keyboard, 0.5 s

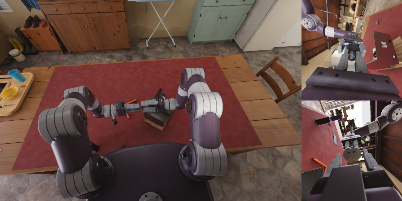R -44 680 387, -99 -1 -12, 0 -100 2, 68. L -79 679 384, 99 0 13, 0 100 0, 23. Base. Camera 1694, 0 84 54, 100 0 0

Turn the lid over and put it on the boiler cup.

R> a1 r1 x23 L> x23
